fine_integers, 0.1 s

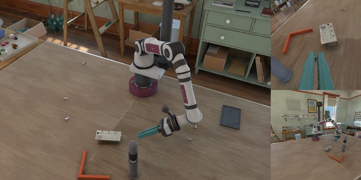R 392 173 861, 44 -78 -44, -89 -31 -34, 6. Camera 989 457 1718, -66 -34 -67, -45 89 -1
39243,17294,86094,18083,-15927,14176,606

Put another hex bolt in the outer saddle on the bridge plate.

41661,12454,85769,17533,-13543,14325,0
